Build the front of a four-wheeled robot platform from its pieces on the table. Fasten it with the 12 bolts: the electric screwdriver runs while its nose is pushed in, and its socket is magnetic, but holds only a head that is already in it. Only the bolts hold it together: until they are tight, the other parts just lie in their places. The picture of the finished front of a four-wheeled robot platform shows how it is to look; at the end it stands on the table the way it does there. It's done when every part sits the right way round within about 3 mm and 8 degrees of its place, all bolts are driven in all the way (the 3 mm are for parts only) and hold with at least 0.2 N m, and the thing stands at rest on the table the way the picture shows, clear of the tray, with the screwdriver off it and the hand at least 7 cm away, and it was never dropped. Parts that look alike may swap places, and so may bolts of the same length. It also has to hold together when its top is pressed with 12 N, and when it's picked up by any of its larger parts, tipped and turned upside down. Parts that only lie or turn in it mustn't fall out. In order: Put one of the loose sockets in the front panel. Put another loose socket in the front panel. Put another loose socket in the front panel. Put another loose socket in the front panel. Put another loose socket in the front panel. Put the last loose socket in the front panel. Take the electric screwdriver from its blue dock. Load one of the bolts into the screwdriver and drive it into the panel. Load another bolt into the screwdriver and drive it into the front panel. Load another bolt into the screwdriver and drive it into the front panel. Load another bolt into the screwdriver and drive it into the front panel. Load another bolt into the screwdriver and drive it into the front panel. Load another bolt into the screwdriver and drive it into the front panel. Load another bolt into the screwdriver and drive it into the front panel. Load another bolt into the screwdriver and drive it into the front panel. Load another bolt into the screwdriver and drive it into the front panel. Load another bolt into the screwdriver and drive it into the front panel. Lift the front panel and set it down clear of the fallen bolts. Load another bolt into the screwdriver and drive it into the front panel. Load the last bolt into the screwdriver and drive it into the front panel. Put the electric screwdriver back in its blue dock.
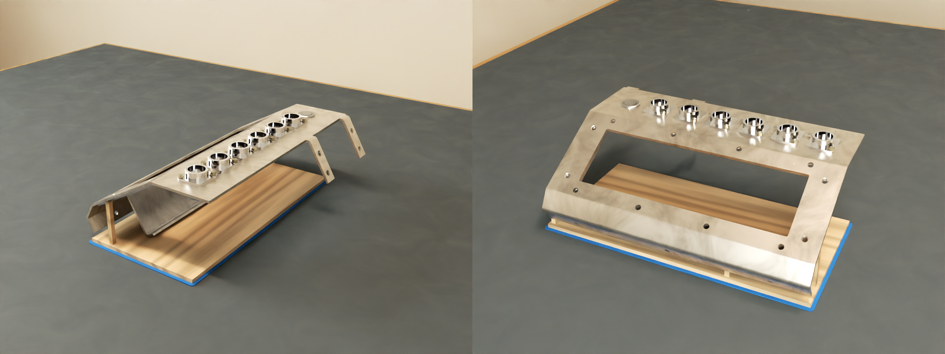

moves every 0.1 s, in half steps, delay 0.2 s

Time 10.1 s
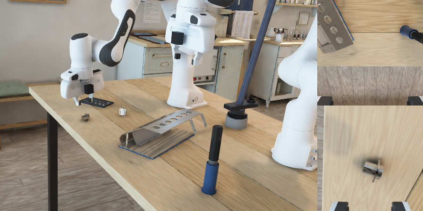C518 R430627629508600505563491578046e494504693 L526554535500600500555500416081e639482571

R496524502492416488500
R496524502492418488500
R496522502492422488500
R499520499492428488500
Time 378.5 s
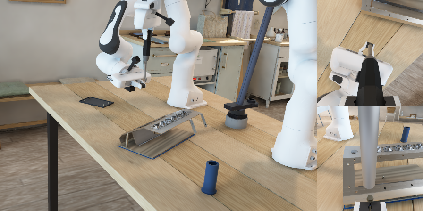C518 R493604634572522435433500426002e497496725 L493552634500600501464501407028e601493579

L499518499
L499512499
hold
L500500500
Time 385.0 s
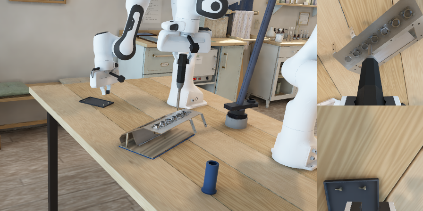C518 R445632683506600495456498410018e503492717 L529567585499600501404500471028e645482577

R499538501
R500520500
hold
hold
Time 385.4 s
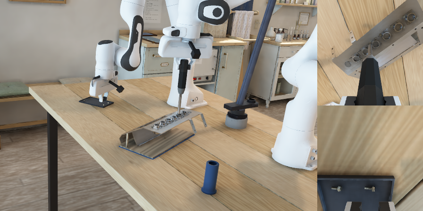C518 R444641686500600500458500409018e496496716 L530571584499600501404500471028e644482577

hold
hold
hold
hold
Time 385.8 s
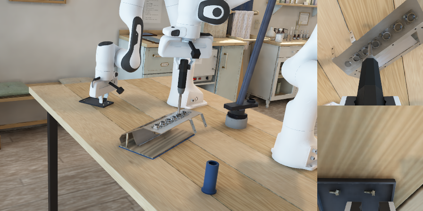C518 R444642686500600500459500409018e496497716 L530570584499600501404500471028e644482577

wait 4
R501504499500498500500 L501502499
R501510499500496500500 L501508499
R501510499500496500500 L501510499
L500512500
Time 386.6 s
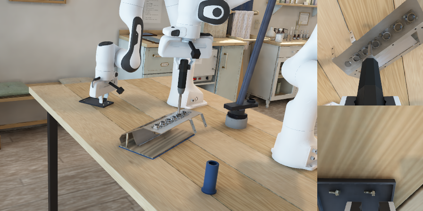C518 R444642686500600500459499409018e495497715 L530571584499600501404500471028e644482577

R500500500 L499508499
hold
L500498500
hold
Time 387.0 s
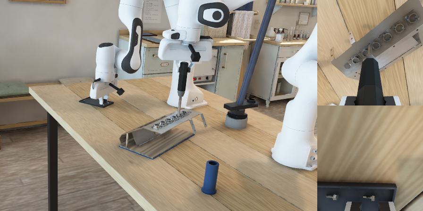C518 R444644686500600500461499408018e494498715 L530573584499600501404500471028e643482576

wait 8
R500502500
L499500501
R500504500500498500500 L499502501
L501504501
R500504500
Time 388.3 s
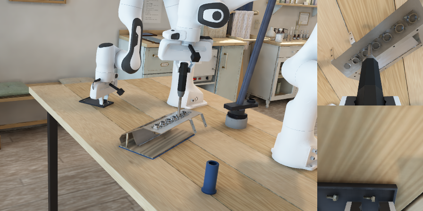C518 R444644686500600500461500408018e494498715 L530573584499600501404500470028e643482576

L500500500
hold
hold
hold
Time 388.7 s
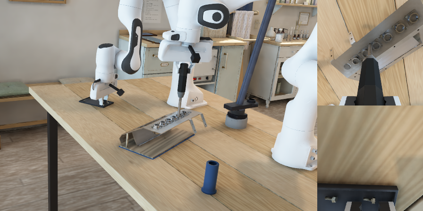C518 R444645686500600500461500408018e493498715 L530574584499600501404500471028e643482576

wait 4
L500500500
L501504501
R499502501 L503506500
L503504500
L501506499
hold
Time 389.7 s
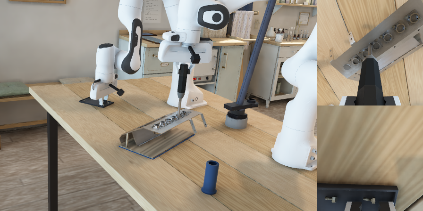C518 R444645686500600500461500408018e493498715 L530575584499600501404499471028e643482576

R500502500
hold
hold
R500500500
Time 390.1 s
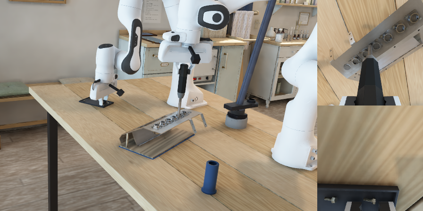C518 R444645686500600500461500408018e493499715 L530575584499600501404500470028e643482576

hold
R500502500
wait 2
R500500500
R500500500499502499500
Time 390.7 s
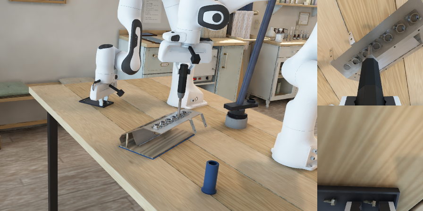C518 R444645686500600500461499408018e493499715 L530575584499600501404500470028e643482576

hold
R500500500500500500500
hold
hold
hold
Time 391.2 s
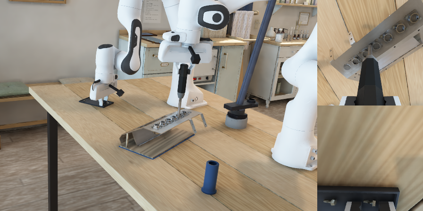C518 R444645686500600499461499408018e493499715 L530575584499600501404500470028e643482576

L500508500
L501512499
L501512499
L501512499
hold
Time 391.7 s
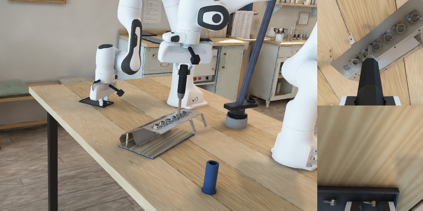C518 R444645686500600499461499408018e493499715 L530576584499600502404500470028e642482576

hold
hold
hold
hold
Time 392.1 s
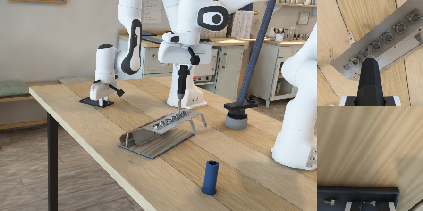C518 R444645686500600499461499408018e493499715 L530576584499600502404500470028e642482576

L503512497
hold
L504514496
hold
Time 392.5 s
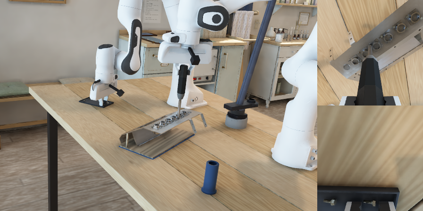C518 R444645686500600499461499408018e493499715 L530576584499600502404500470028e642482576

L504516496
hold
hold
hold
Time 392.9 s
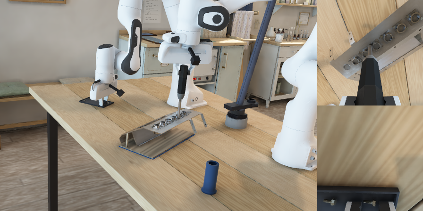C518 R444645686500600499461499408018e493499715 L530576584499600503404500470028e642482576

hold
hold
hold
hold
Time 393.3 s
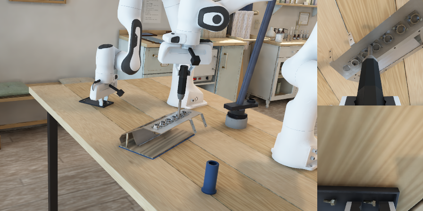C518 R444645686500600499461499408018e493499715 L530576584499600502404500470028e642482576

L503514497
hold
hold
L504514498
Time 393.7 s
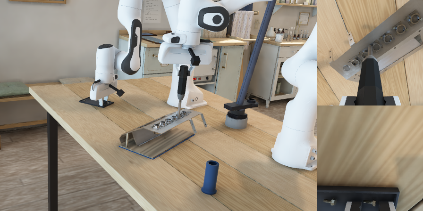C518 R444645686500600499461499408018e493499715 L530576584499600502404500470028e642482576

hold
hold
hold
hold
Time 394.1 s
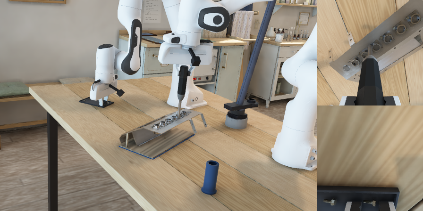C518 R444645686500600499461499408018e493499715 L530576584499600502405499470028e642482576

hold
L501514499
R500502500
hold
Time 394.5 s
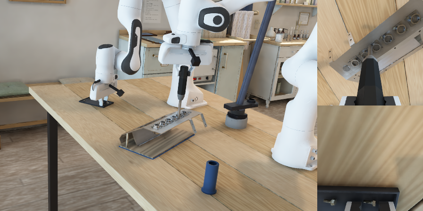C518 R444645686500600499461499408018e493499715 L530577584499600502404499470028e642482576

R499502499 L504514498
hold
R500500500
L503516497
